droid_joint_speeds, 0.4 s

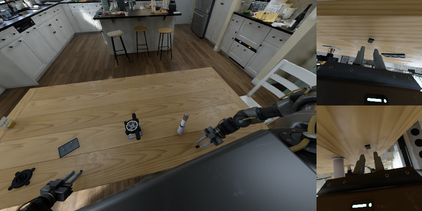R joints 60 77 -124 106 -15 26 16, 244 -362 798, -4 74 -67, -100 -5 0, 26. L joints 31 76 -109 118 34 -18 53, 342 377 801, 66 -33 -67, 45 89 0, 26. Torso joints 795. Base. Camera 122 -26 1485, 59 -22 -78, -35 -94 0

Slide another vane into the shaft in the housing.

[0.00, 0.00, 0.00, 0.00, 0.00, 0.00, 0.00, 0.77, 0.00, -0.01, 0.00, -0.02, -0.01, 0.02, 0.00, 0.77, 0.000, 0.000, 0.000, 0.000]
